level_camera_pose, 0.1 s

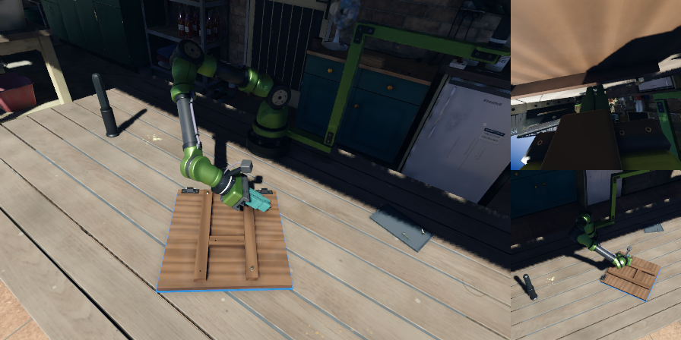R 66 553 546, 81 59 7, -8 0 100, 6. Camera 593, 5 62 78, 100 -8 0
R516638386581559507492500600006

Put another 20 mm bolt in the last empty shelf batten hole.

R515634384575565506492500600000
